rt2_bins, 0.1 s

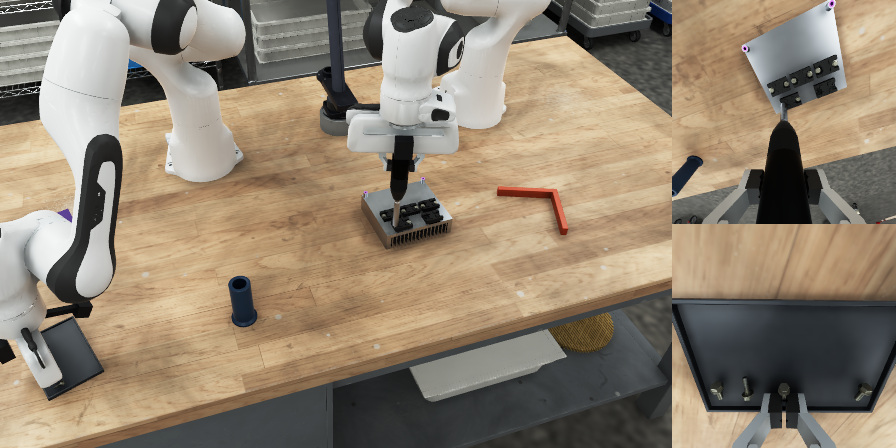R 547 -720 18, 0 0 -100, 94 34 0, 3. L 451 -26 205, 6 -2 -100, 34 94 0, 34. Camera 1307 -427 917, -70 22 -68, 30 95 0

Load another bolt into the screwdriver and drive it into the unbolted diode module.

0 128 128 132 128 128 128 239 128 128 128 128 128 128 255
